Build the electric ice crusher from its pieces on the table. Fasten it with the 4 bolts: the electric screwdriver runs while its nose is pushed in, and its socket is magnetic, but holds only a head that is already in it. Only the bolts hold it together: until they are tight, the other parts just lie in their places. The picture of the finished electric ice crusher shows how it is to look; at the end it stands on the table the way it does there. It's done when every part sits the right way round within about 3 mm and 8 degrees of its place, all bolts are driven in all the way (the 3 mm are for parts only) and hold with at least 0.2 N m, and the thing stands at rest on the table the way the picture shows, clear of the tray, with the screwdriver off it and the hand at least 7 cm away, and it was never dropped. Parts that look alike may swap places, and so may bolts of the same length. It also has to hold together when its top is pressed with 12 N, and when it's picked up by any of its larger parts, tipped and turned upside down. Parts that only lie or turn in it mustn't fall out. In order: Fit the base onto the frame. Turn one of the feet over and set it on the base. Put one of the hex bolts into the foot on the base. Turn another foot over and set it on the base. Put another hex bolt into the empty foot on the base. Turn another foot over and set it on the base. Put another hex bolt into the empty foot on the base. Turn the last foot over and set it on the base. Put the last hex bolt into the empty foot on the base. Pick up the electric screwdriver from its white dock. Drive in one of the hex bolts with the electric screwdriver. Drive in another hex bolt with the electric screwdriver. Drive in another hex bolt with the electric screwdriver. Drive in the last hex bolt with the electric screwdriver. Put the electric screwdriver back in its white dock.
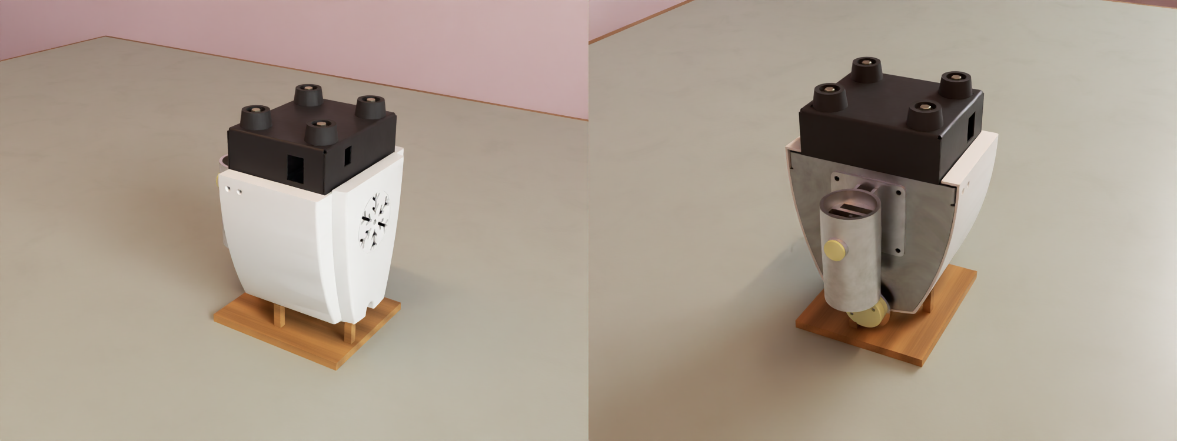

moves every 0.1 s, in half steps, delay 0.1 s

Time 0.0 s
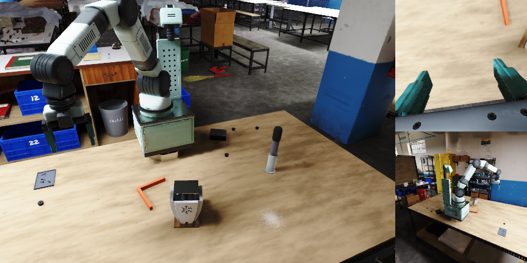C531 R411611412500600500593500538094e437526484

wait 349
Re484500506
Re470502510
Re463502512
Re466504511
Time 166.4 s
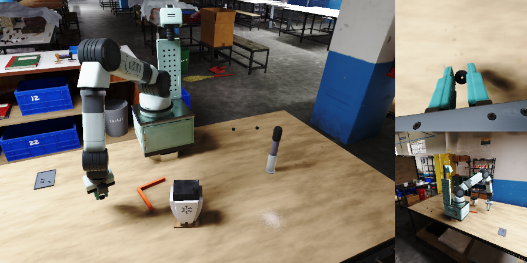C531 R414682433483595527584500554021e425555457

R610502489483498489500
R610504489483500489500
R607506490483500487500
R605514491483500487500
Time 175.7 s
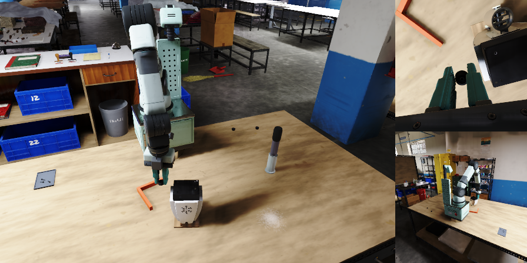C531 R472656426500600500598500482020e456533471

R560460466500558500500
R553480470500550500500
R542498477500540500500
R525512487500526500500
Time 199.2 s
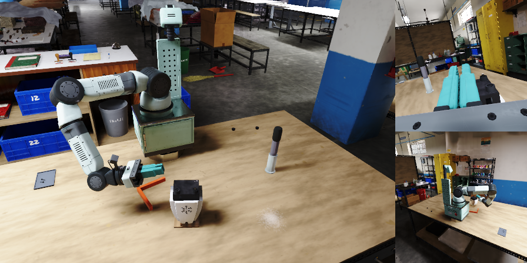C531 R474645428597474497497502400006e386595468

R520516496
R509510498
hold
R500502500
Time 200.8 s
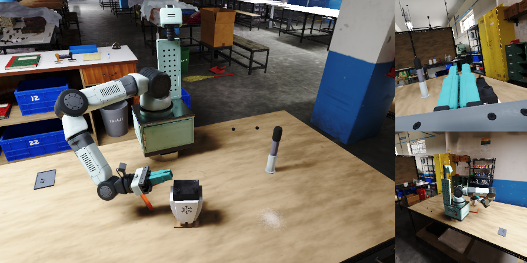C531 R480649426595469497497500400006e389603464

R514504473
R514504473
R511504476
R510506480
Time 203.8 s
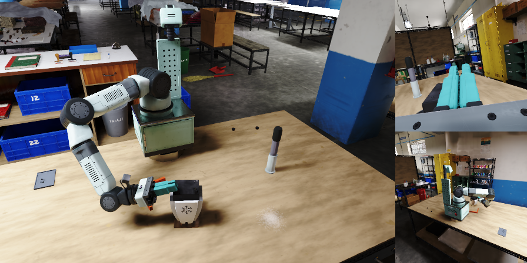C531 R485653417595469497497500400006e395609459

R501502498
R502502499
hold
R501502502
hold
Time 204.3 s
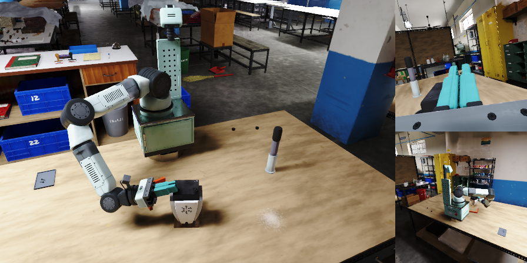C531 R485653416595469497497500400006e395609459

R498502501
R498502499
hold
hold
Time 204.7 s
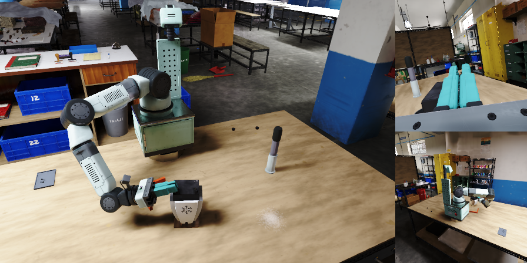C531 R485654417595469497497500400006e395609459

hold
Re528472477
hold
hold
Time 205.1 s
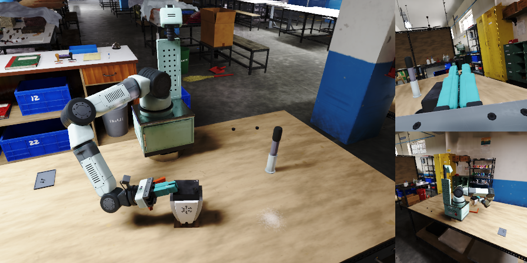C531 R485654417595469497497500400006e397608457

R500500500
hold
hold
hold
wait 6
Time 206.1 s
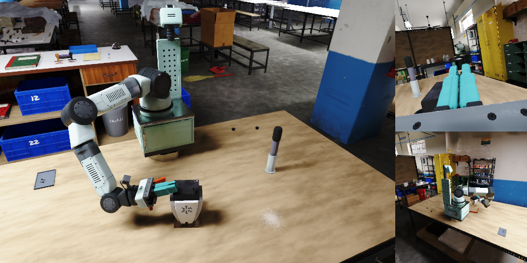C531 R485654416595469497497500400006e398606456

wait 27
R500500500500500500514
hold
hold
hold
hold
hold
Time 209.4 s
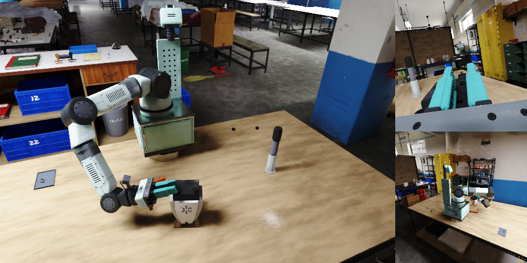C531 R485654416595469497497500400020e398606456

hold
hold
hold
hold
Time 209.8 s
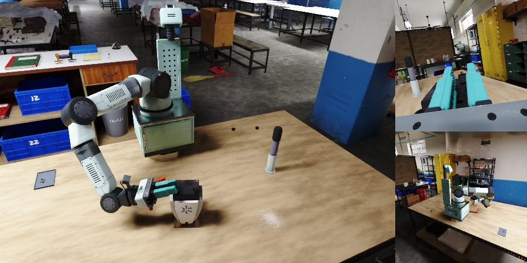C531 R485654416595469497497500400020e398606456

hold
hold
hold
hold
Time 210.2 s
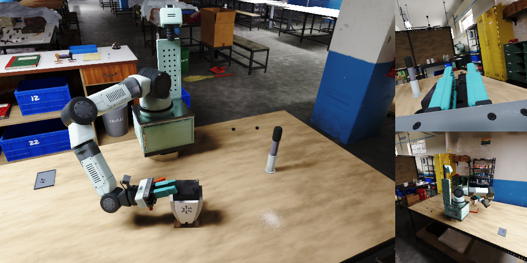C531 R485654416595469497497500400020e398606456

hold
hold
hold
hold
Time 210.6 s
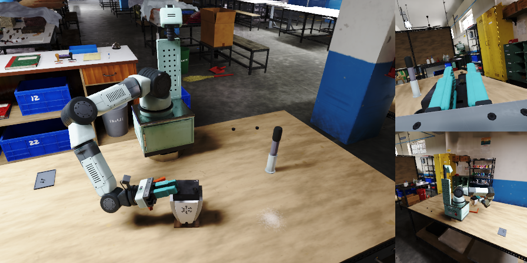C531 R485654416595469497497500400020e398606456

hold
hold
hold
hold
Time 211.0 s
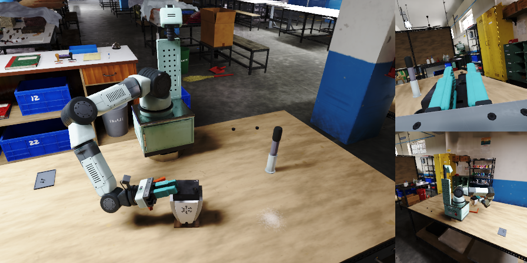C531 R485654416595469497497500400020e398606456

R500498500
R498488501
R496474507500500500516
R487456523499500502500
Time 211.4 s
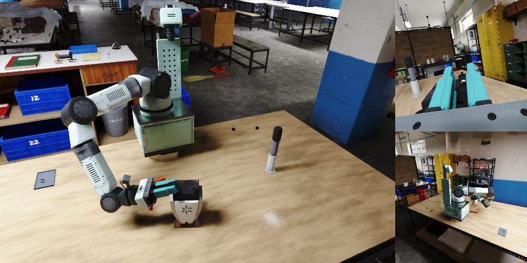C531 R485653417595469497497500400020e398605456

R485446544498500508500
R498450568494498521500
R522466586487496536500
R549486590481492549500
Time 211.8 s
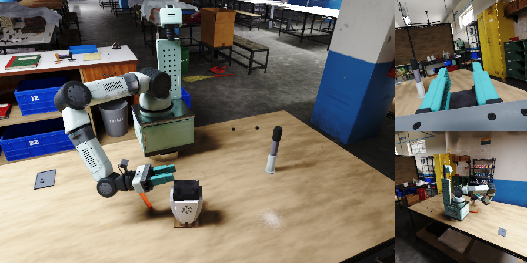C531 R483643425597476498497498400036e393591461

R569504585479488556500
R579516580480482559500
R582520581480478559500
R580522576481476557500
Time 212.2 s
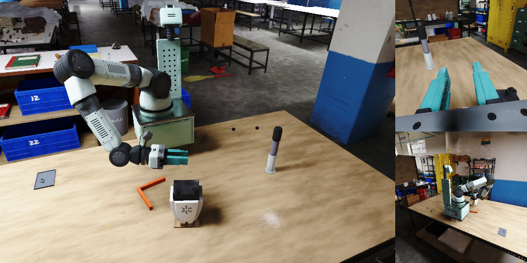C531 R496642443599514506508485401036e402565464

R579522578482472555500e611410499
R575522577484468554500
R572522580488466553500
R571524584491464552500
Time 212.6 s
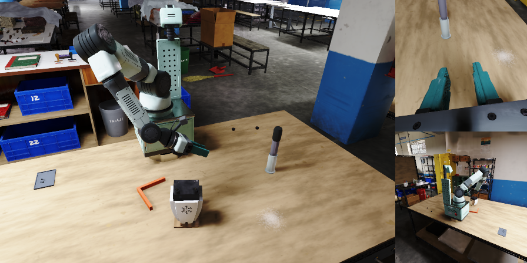C531 R512647459583553520534482408036e425547464

R566524586492462548500e665448528
R563524590495460544500e655466533
R560526593498458543500e650482536
R554526598501458540500
